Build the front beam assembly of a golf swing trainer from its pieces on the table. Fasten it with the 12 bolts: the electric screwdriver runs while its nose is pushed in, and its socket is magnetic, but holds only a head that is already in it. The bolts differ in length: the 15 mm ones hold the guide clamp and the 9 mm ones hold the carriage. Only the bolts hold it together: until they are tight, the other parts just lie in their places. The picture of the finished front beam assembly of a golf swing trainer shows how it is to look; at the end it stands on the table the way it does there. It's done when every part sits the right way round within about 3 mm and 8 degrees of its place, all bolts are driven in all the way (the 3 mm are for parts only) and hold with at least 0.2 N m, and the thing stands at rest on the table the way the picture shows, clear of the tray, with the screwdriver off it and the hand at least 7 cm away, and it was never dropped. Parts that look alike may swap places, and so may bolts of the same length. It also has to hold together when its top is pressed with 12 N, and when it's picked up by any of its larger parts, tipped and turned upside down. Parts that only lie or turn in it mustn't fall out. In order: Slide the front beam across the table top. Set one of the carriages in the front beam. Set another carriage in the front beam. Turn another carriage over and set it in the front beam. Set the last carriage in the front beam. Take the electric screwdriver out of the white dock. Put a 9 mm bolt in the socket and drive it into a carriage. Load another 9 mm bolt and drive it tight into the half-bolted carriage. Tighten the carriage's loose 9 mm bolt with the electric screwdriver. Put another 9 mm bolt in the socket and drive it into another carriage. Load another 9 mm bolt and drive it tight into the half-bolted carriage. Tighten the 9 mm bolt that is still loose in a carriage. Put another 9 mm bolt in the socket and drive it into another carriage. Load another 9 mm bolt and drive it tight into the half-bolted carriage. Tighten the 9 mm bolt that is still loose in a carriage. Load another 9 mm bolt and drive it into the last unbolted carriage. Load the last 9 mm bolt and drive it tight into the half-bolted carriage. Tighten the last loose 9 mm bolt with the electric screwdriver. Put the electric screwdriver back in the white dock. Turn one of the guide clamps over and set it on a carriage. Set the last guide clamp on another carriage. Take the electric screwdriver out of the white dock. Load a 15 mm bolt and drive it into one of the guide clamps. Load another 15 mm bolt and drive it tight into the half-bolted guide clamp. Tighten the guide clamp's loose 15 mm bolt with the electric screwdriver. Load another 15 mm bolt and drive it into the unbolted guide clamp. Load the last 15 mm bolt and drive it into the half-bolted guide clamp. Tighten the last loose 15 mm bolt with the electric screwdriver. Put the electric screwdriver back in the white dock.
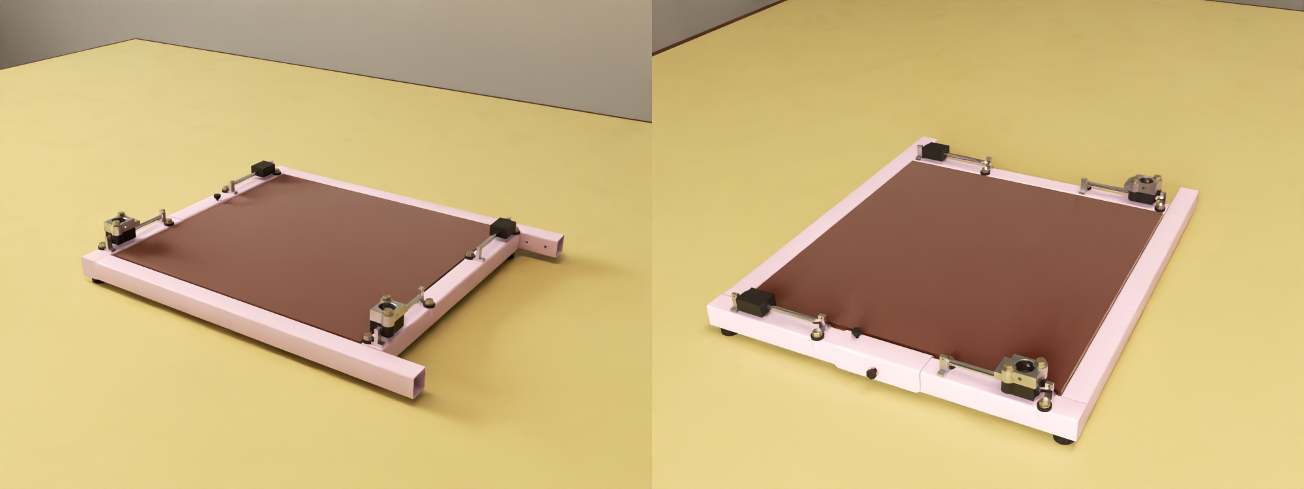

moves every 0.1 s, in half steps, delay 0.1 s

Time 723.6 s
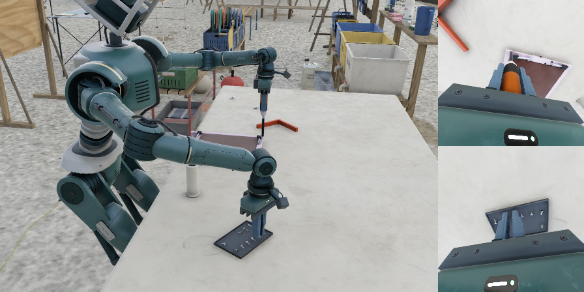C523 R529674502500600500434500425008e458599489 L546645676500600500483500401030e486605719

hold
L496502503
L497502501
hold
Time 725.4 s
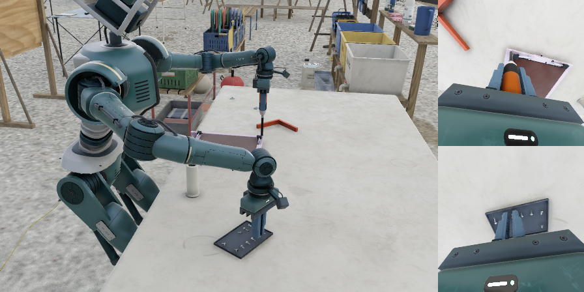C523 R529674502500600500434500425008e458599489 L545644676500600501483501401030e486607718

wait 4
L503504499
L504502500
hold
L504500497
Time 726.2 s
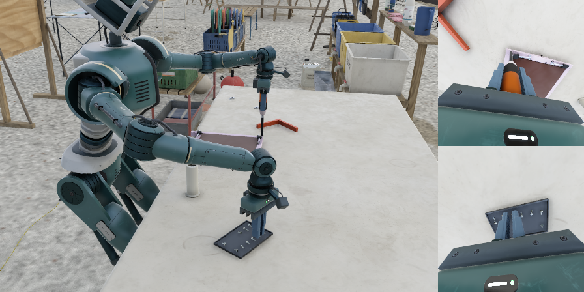C523 R529674502500600500434500425008e458599489 L545644676499600500483500401030e486607718

hold
hold
hold
L502500496
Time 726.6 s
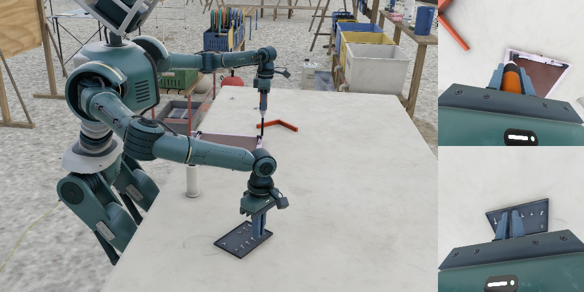C523 R529674502500600500434500425008e458599489 L545644676499600501483501401030e487607718

L501500498
hold
hold
L500498500
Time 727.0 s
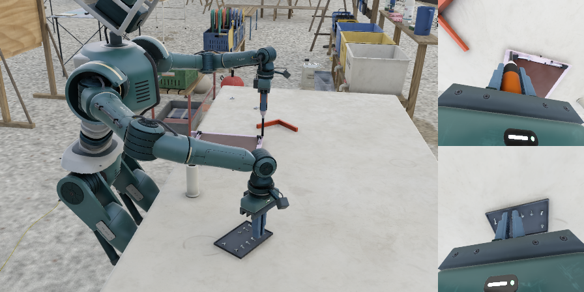C523 R529674502500600500434500425008e458599489 L546644676500600500483500401030e486607718

L502500501
hold
L499502502
hold
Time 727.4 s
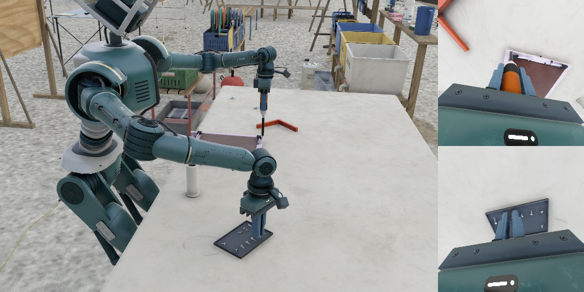C523 R529674502500600500434500425008e458599489 L546644676500600500483500401030e486607718

L497504501
L497502501
hold
L498502499
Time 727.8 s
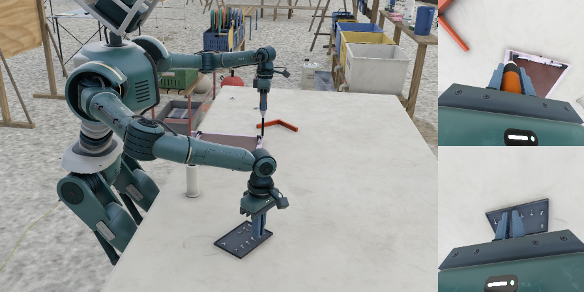C523 R529675502500600500434500425008e458599489 L545644676500600500483500401030e486607718

L501502498
hold
L503502499
hold
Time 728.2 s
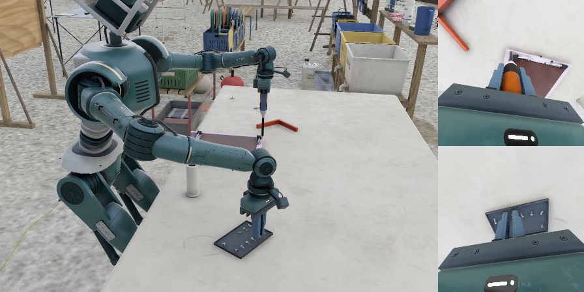C523 R529674502500600500434500425008e458599489 L546644676500600500483500401030e487607718

L502500501
hold
L499500502
hold
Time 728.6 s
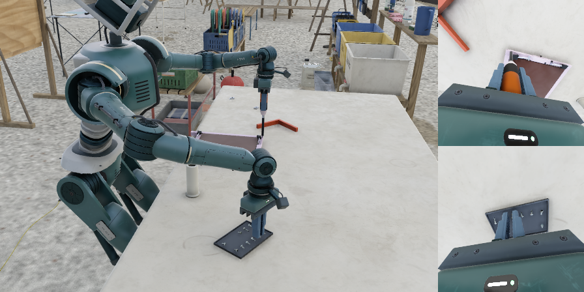C523 R529675502500600500434500425008e458599489 L546644676500600500483500401030e487607718

L497500501
L497500501
hold
L498502499
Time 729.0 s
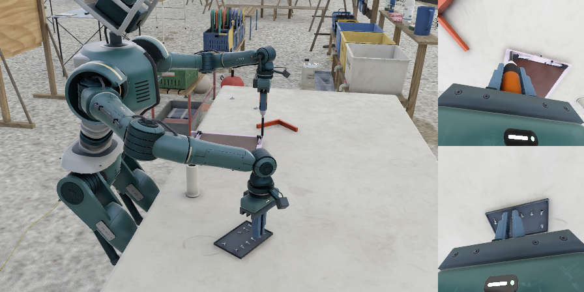C523 R529674502500600500434500425008e458599489 L545644676500600500483500401030e486607718

hold
hold
L501500498
L504502497
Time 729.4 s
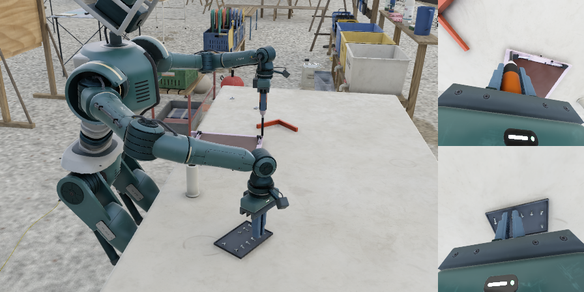C523 R529674502500600500434500425008e458599489 L545644676500600500483500401030e486607718

hold
L503500499
L503500499
L504500500
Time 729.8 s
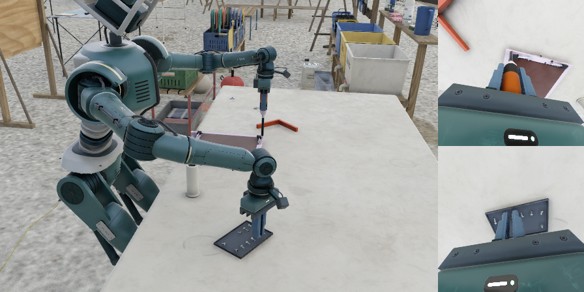C523 R529675502500600500434500425008e458599489 L546644675499600500483500401030e487607718

hold
L502498501
L499502502
L498502504
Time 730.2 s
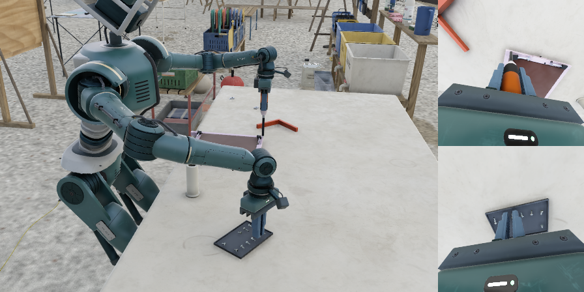C523 R529674502500600500434500425008e458599489 L546644676500600500483500401030e487607718

hold
L496502503
hold
L497500501
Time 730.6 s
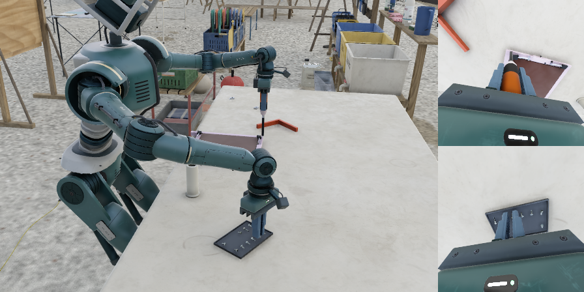C523 R529674502500600500434500425008e458599489 L546644676500600500483500401030e486607718

L497500501
L496502500
hold
hold
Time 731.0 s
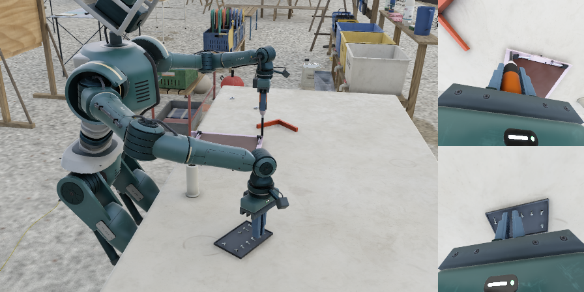C523 R529674502500600500434500425008e458599489 L545644676500600500483500401030e486607718

L501500498
hold
L502502496
hold
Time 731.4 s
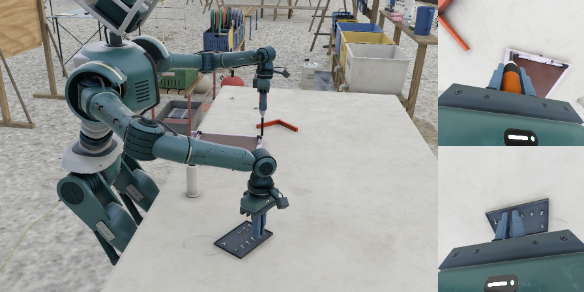C523 R529674502500600500434500425008e458599489 L545644676500600501483501401030e486607718

L504500497
hold
L504500497
L503498499
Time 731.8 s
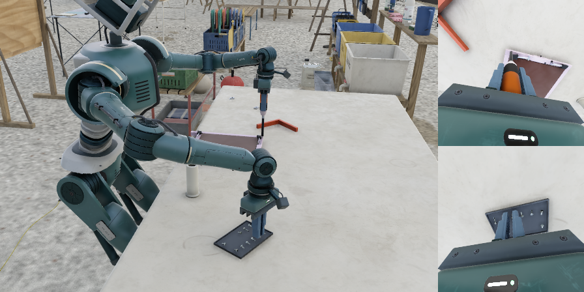C523 R529675502500600500434500425008e458599489 L546645675499600500483500401030e487607718

L502498501
hold
L496500503
L494500503
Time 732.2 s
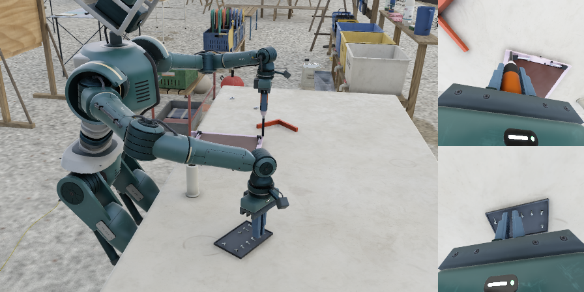C523 R529674502500600500434500425008e458599489 L546644675501600500483500401030e486607718

L494504503
hold
hold
hold
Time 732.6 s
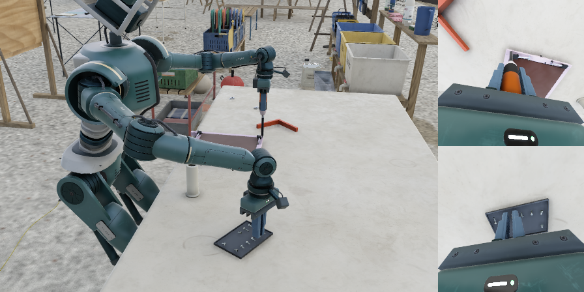C523 R529674502500600500434500425008e458599489 L545644676500600500483500401030e486607718

hold
hold
hold
hold
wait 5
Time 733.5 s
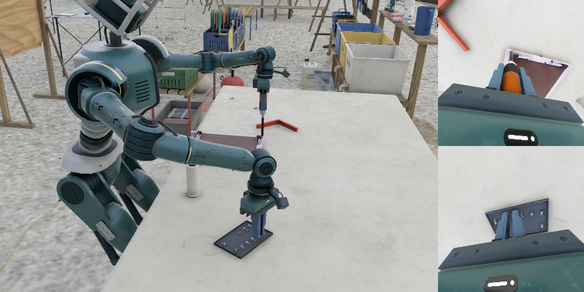C523 R529675502500600500434500425008e458599489 L545644676500600500483500401030e486607718

hold
hold
hold
hold
L499500502
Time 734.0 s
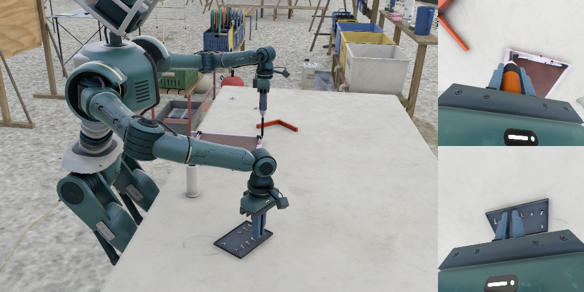C523 R529674502500600500434500425008e458599489 L545644676500600500483500401030e486607718

L499494502
L500484500e503488499
L501472498
L502468501e504480500
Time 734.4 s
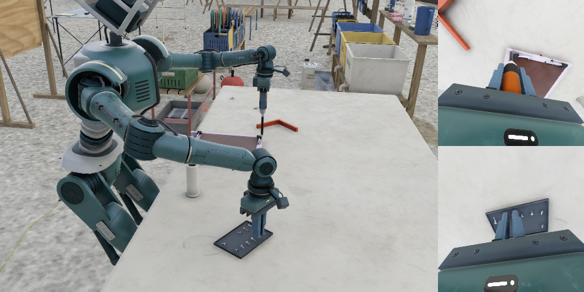C523 R529674502500600500434500425008e458598489 L545641676500600500483500401030e486605718

L502470501
L500476500e504480500
L499484497
L501492498
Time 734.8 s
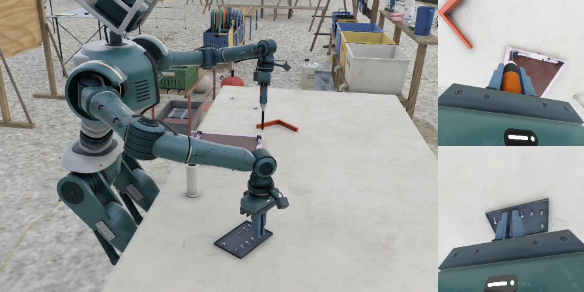C523 R529674502500600500434500425008e458598489 L545637676500600500483500401030e487602718

hold
hold
hold
hold
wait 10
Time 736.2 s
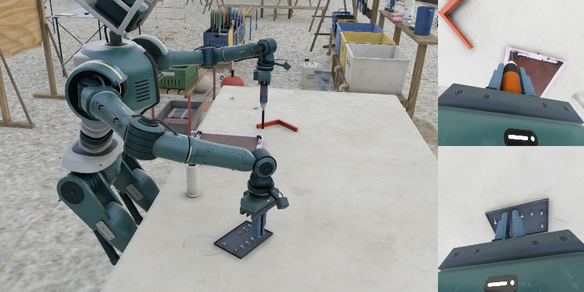C523 R529675502500600500434500425008e458598489 L545636676500600500483500401030e487602718

hold
hold
hold
hold
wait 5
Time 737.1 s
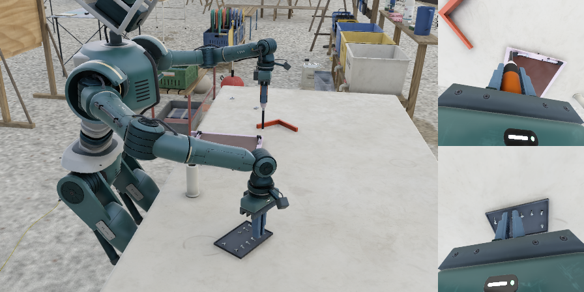C523 R529675502500600500434500425008e458598489 L545636676500600500483500401030e487602718

hold
hold
hold
hold
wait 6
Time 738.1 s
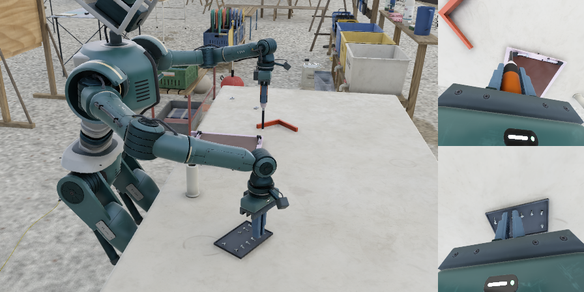C523 R529675502500600500434500425008e458598489 L545636676500600500483500401030e487602718

hold
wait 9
L497502501
L496506500
L495510502
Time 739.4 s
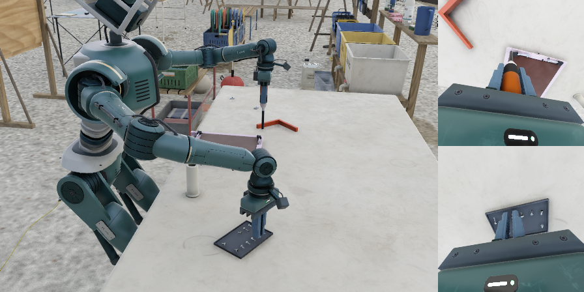C523 R529675502500600500434500425008e458598489 L545637676500600500483500401030e487602719

L495514502
L495518502
L496518500
L496512498
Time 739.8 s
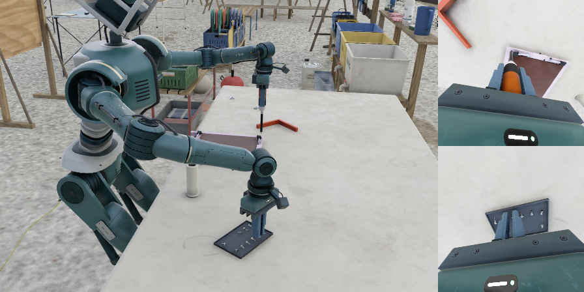C523 R529675502500600500434500425008e458598489 L544641676500600500483500401030e486603720

L498508499
hold
L499502502
hold
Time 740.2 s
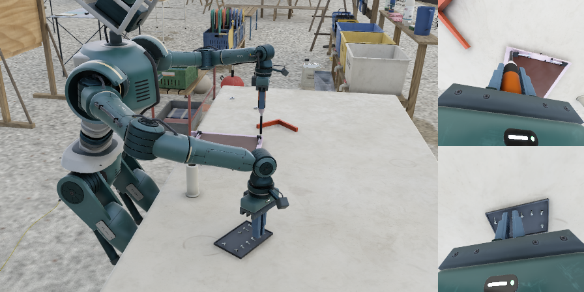C523 R529675502500600500434500425008e458598489 L544642676500600500483500401030e485604720

hold
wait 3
L501500498
L501502498
L499504497
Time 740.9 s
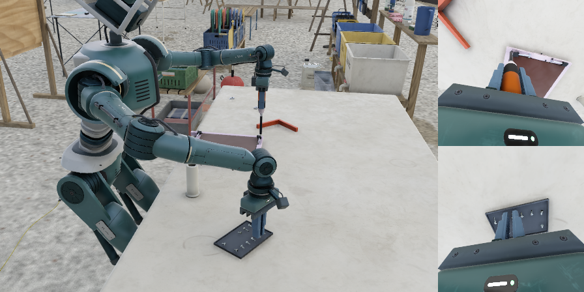C523 R529675502500600500434500425008e458598489 L544643676500600500483500401030e485604720

hold
hold
hold
hold
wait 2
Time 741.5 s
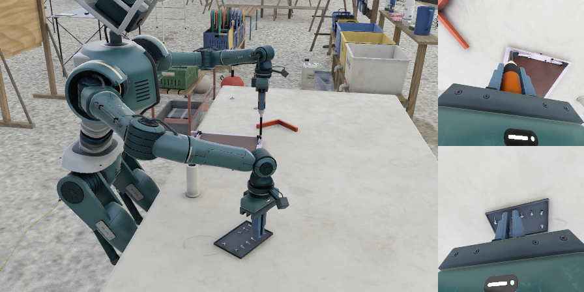C523 R529675502500600500434500425008e458598489 L544643676500600500483500401030e485604720

hold
L500500500
hold
L500500500
L500500500
L500502500
